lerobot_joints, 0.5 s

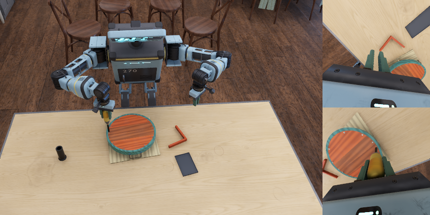R joints 121 41 -81 102 -85 100 -103, 507 -197 226, 0 1 -100, -28 -96 -1, 35. L joints 132 64 -89 110 100 -101 -88, 462 340 256, 0 0 -100, 71 -71 0, 13. Torso joints 388. Base. Camera 1692 -21 1495, -69 8 -71, 10 100 3
{"right_j1.pos": 121.3, "right_j2.pos": 41.3, "right_j3.pos": -81.0, "right_j4.pos": 102.2, "right_j5.pos": -85.2, "right_j6.pos": 99.9, "right_j7.pos": -102.5, "right_grip.pos": 31, "left_j1.pos": 132.1, "left_j2.pos": 64.1, "left_j3.pos": -88.5, "left_j4.pos": 109.9, "left_j5.pos": 100.2, "left_j6.pos": -100.9, "left_j7.pos": -88.2, "left_grip.pos": 12, "t1.pos": 387.8, "forward.pos": 0.0, "left.pos": 0.0, "turn_left.pos": 0.0}

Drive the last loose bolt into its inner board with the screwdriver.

{"right_j1.pos": 121.0, "right_j2.pos": 41.4, "right_j3.pos": -81.1, "right_j4.pos": 102.4, "right_j5.pos": -85.6, "right_j6.pos": 99.6, "right_j7.pos": -102.5, "right_grip.pos": 19, "left_j1.pos": 132.1, "left_j2.pos": 64.2, "left_j3.pos": -88.5, "left_j4.pos": 110.0, "left_j5.pos": 100.2, "left_j6.pos": -100.9, "left_j7.pos": -88.2, "left_grip.pos": 12, "t1.pos": 387.8, "forward.pos": 0.0, "left.pos": 0.0, "turn_left.pos": 0.0}
